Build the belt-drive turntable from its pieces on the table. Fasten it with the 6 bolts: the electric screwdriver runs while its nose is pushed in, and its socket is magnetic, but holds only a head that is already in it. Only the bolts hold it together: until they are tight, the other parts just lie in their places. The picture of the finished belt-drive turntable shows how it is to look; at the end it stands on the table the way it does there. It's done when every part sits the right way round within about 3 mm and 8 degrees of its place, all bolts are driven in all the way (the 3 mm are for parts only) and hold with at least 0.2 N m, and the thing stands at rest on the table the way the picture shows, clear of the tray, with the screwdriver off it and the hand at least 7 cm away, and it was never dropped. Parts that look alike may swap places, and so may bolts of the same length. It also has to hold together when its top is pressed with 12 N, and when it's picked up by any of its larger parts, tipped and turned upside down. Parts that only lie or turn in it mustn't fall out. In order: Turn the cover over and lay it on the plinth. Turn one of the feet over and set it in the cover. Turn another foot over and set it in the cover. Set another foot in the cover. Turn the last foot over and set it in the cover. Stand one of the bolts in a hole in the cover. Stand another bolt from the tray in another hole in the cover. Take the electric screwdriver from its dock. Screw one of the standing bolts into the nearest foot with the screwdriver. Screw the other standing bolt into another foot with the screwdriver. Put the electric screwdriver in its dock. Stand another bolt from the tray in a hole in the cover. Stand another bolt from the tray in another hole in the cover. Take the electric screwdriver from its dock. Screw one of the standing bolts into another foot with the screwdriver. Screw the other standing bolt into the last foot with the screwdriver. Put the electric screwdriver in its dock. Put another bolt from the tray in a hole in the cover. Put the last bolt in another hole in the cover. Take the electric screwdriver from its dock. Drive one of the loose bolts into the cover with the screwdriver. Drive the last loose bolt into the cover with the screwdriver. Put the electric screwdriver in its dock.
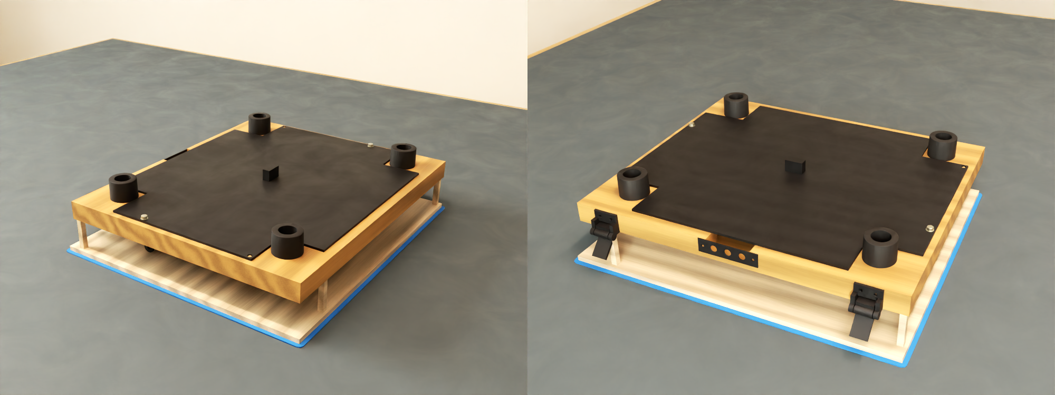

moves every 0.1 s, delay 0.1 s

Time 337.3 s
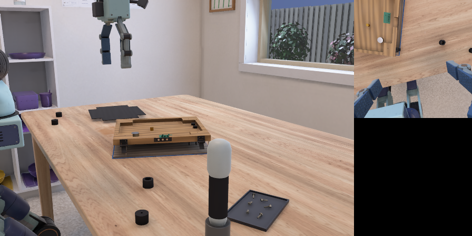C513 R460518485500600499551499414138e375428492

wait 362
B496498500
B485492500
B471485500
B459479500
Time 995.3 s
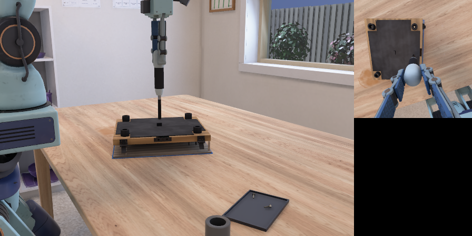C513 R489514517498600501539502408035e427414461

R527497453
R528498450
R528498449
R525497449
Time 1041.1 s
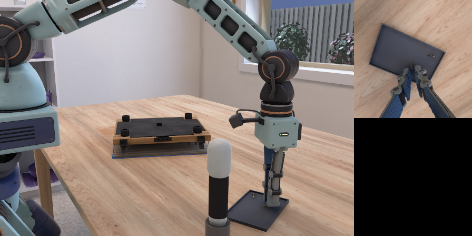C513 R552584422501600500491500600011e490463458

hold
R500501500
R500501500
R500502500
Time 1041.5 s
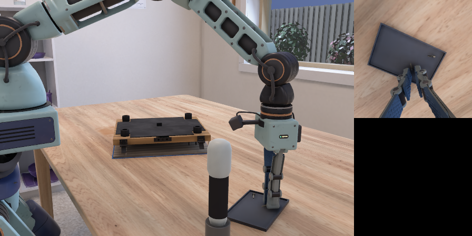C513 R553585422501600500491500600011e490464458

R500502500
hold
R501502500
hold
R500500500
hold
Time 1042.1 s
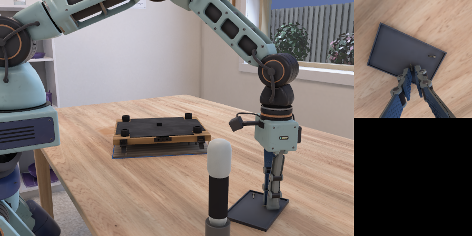C513 R553585422501600500491500600011e490465458

hold
hold
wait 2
R500500500500500500489
hold
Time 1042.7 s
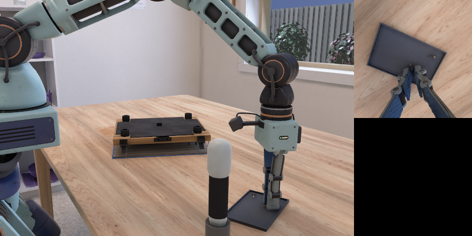C513 R553585422501600500491500600011e490464458

hold
hold
hold
hold
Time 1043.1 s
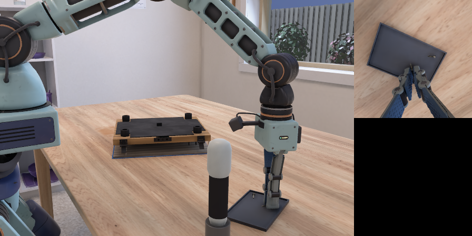C513 R553585422501600500491500600006e490464458

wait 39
R500496500
R500487500
R499479502500499500500
R497474505500498500500
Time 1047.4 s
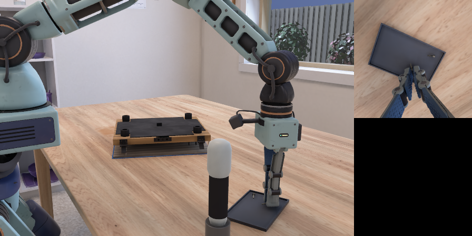C513 R553583422501600500491500600006e490463458

R493473511499495500500
R488472517499492499500
R483473523498489498500
R479474530497487498500
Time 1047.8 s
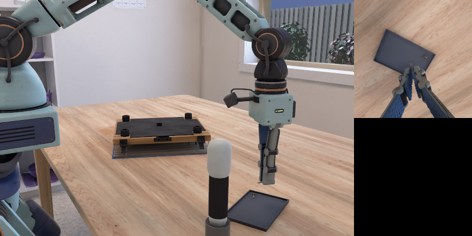C513 R550571426502600499483501599006e483453462

R473479537497485498500
R468485541497483498500
R465489542496482498500
R467493541496482498500
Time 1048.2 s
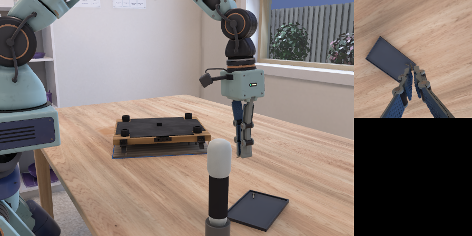C513 R538561442508600496462507592006e468438471

R468496540496482498500
R467497541496482499500
R467498542495481499500
R467501542494480498500
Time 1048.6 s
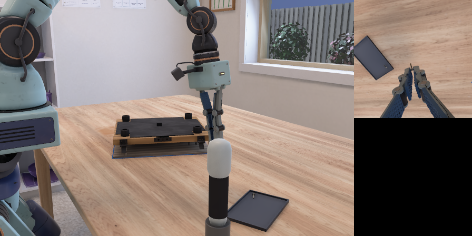C513 R524559460513599493438514577006e452429478

R466502541494479498500
R464501542493477499500
R465501541492476499500
R466502538491475499500
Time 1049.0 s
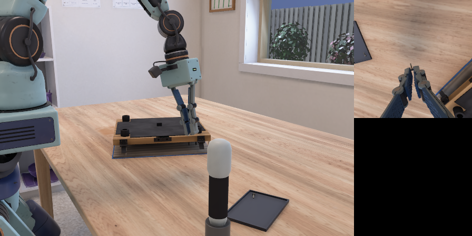C513 R509559479520597488417523551006e437426486

R467502535490474499500
R469502532489473499500
R472503528488474499500
R474503527488474500500e471506513
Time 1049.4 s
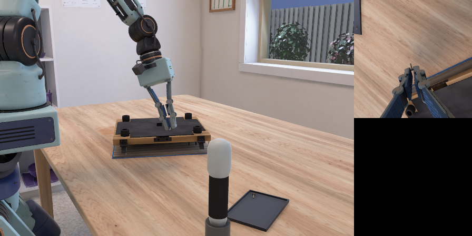C513 R494560495527595483405530511006e421426494

R476502526487474501500
R478501524487474501500
R478502523487475501500
R480503519486476501500
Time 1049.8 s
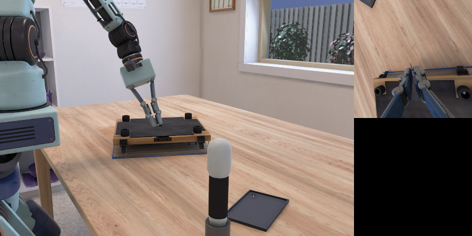C513 R483561506535591477409527468006e408430499

R481503517485475501500
R481503516484476502500
R481502514484477502500
R483502514484477503500
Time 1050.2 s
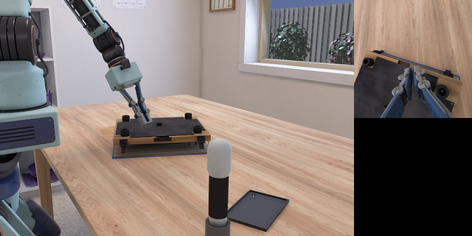C513 R474562514544585471428514432006e398434503

R484502512483476504500
R486503511482477504500
R487502510482479503500
R487501511482479504500
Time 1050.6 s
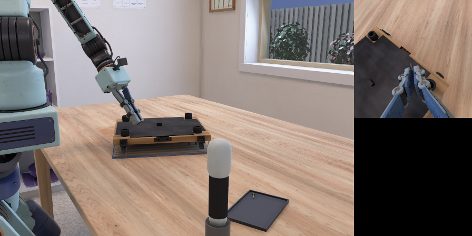C513 R467563520551580467457490410006e394437506

R488500509481479504500
R489500508481480504500
R489499509480480505500
R491498508479481505500
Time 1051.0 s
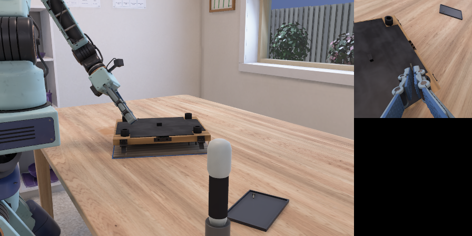C513 R462563524558572462488462408006e391441509

R492499507479481505500
R492499507479481506500
R493499506478482506500
R494499506478483506500
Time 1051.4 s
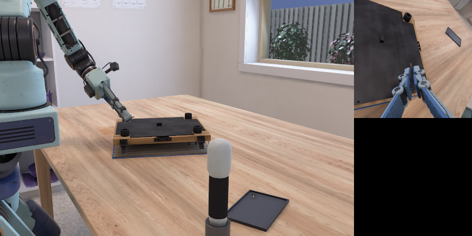C513 R457563528564564458518434427006e390445512

R494498507478484506500
R494498507477484507500
R494498508477485507500
R494497509476485507500
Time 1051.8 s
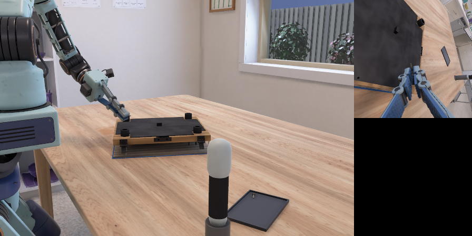C513 R455562531570556455540418460006e391449516

R494496510476485507500
R494497510476486507500
R495497510475487507500
R495497510475488508500
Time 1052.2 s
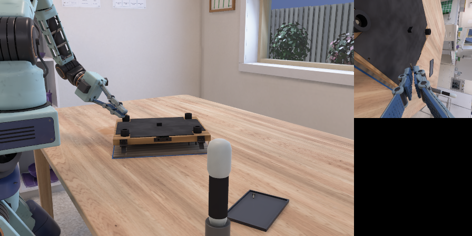C513 R452561535575546452553415501006e392454519

R495497511475489508500
R495498511474489508500
R495500512474489508500
R495500514474490508500
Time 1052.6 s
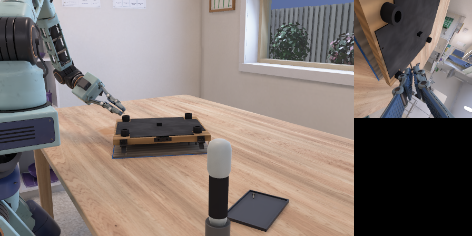C513 R449559539578536449559431542006e393461524

R495501514475491508500
R494503513475492508500
R494504511476493508500
R495505510479494507500
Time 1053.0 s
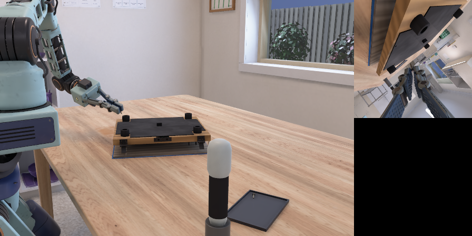C513 R447560545581526448558461571006e394471528

R496506509481495506500
R496508509483496506500
R497511507486497505500
R497514505490498503500
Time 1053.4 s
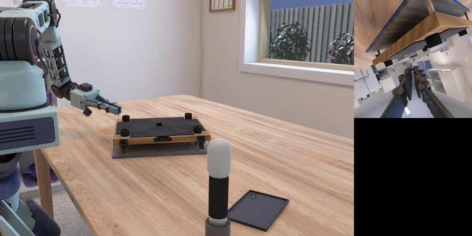C513 R445563549583519447555490583006e395481531

R498514503494498502500
R499512502497499501500
R501507501
R501504500
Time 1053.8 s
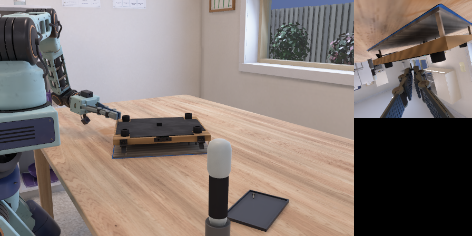C513 R444568551583516447553501585006e394489532

hold
hold
hold
hold
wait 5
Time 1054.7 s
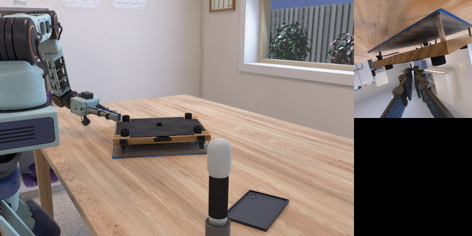C513 R444569551583516447553501585006e395490532

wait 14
R500500499
R500500498
R500501499
hold
R500502500
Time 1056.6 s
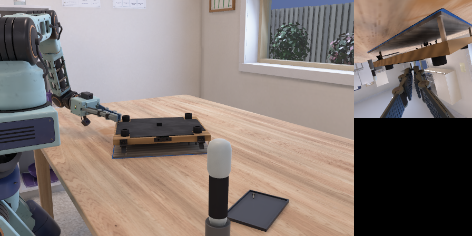C513 R444569550583516447553501585006e395490532

R501502499
R501502499
R501502500
R500502500
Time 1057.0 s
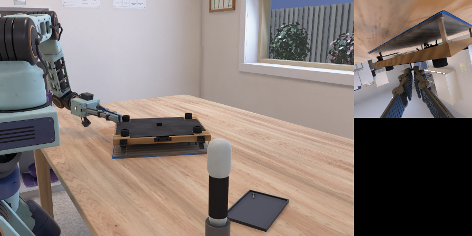C513 R444570550583516447553501585006e395490532

hold
R500502500
hold
R500503500
